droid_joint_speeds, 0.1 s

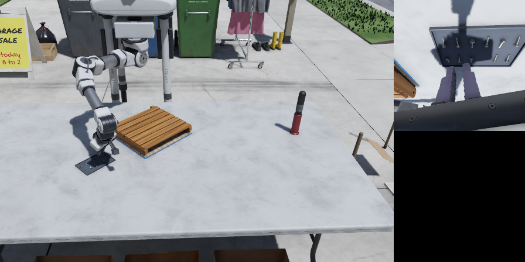R joints 40 100 -112 74 -78 101 -25, 764 -130 812, -39 -30 -87, 79 -60 -15, 13. Torso joints 577. Base. Camera 2018 202 1727, -84 6 -54, 6 100 2

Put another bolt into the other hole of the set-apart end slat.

[-0.10, -0.05, -0.22, -0.14, -0.18, 0.02, 0.35, 0.88, 0.000, 0.000, 0.000, 0.00]
